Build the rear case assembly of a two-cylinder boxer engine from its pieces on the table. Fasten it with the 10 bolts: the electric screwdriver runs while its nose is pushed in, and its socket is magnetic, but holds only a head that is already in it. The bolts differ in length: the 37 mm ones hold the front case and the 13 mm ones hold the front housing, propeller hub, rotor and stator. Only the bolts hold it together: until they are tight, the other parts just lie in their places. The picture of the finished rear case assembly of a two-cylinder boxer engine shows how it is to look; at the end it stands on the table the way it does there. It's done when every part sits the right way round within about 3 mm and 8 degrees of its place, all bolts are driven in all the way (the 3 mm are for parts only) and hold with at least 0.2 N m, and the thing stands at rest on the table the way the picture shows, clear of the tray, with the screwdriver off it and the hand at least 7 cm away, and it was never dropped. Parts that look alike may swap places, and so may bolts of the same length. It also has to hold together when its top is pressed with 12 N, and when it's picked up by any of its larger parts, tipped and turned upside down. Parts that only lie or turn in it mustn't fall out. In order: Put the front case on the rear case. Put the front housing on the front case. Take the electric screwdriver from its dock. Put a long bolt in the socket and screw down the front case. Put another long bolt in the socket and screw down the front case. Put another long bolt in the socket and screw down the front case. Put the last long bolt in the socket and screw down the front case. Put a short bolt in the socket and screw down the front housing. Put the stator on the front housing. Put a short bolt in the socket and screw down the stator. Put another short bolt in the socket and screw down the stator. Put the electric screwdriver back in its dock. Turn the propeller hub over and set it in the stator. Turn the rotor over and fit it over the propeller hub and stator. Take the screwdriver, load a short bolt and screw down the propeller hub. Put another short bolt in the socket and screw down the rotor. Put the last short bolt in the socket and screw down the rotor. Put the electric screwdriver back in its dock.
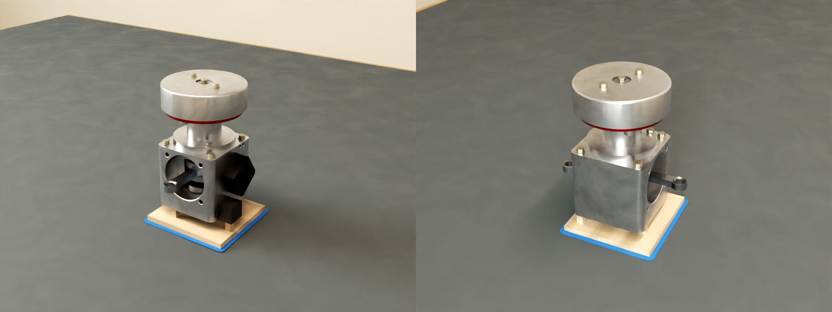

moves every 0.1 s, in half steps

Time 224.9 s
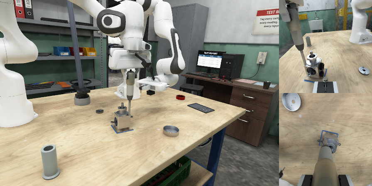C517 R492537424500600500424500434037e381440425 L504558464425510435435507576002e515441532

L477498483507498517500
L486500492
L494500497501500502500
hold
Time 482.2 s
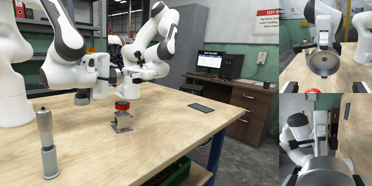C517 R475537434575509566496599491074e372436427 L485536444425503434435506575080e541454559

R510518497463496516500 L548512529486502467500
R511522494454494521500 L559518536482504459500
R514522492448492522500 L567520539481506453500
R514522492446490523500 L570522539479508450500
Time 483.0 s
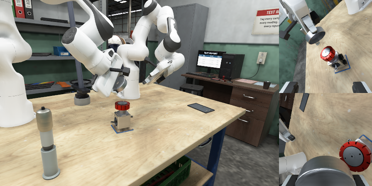C517 R480547430551572547476564427074e371436432 L513545459429536439471564572080e527447574

R512522493453480526500 L572522536482520451500
R511524492455478527500 L575522537483520452500
R509526491456478529500 L573520538483522452500e478490501
R507526492459478529500 L572518536484526454460
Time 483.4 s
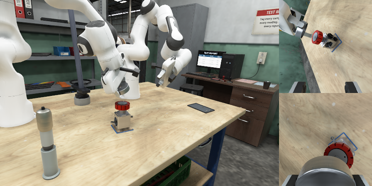C517 R482552429528592526480532408074e376437433 L528549467436552444508577563050e522445576

R506524494464476529500 L570520537485528456460
R503526494466476530500 L570524537487528455471
R502526492470480528500 L570526537488530457500
R502524495476484522500 L571524534488532457500e497492481
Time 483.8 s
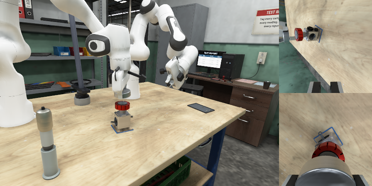C517 R483557427505600506491506401074e383440433 L543554475443567451546574549014e521444575

R501520497485490515500 L571524534490534457500
R501514497493494508500 L570526532491536459500
R500508500 L571528534492538461500
L572528536494540460500
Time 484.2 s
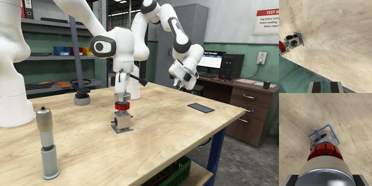C517 R483560427499600501495501400074e387442433 L556559481452577459573561530014e522443571

L572528536494540460500
L571530534496540463500
L570532532499542464500
L570532532499544464500
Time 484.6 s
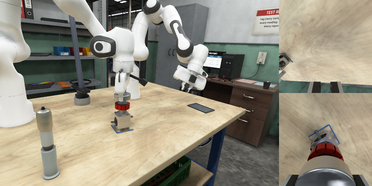C517 R483560427500600501495501400074e387441433 L573566490465589470593536497014e526445569

L569532535500546466500
L571532534503546469500
R502500499 L570532532506546469500
L569534530506546469500
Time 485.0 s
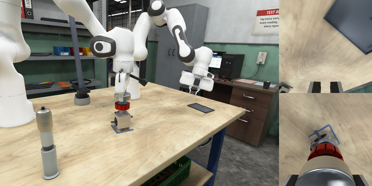C517 R483560427500600501495501400074e387441433 L589573497478596482592514464014e532448568

L567538531507548471500
L566542532509550475500
L563544532510548476500
L558546527511544478500
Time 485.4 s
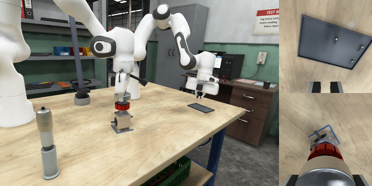C517 R483560427500600501495501400074e387442433 L601581504489599492577503437014e540454567

L547544520510538481500
L535538515508530486500
L524528510506520490500
L511520503
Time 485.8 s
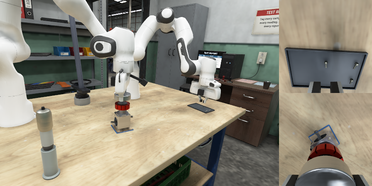C517 R483560427500600501495501400074e387442433 L609589508499600500560500420014e546459565

L504512498501502497500
hold
L500500500
hold
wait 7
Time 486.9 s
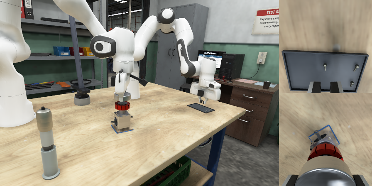C517 R483560427500600501495501400074e387442433 L610590507500600500560500420014e547460565

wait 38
L500500500500500500496
R500500500500498500500 L500504500
R498502501497496499500 L500510500500498500500
R498508501497496499500 L500518500500496500500
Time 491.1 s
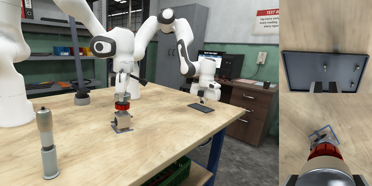C517 R483560427500600500496500400074e387442433 L610591507500600500560500420010e548461565

R500512500499494498500e507504508 L500524500502494499500
R499516498500496500500 L500526500
R500518500 L500524500500496500500
R500518500 L501518502
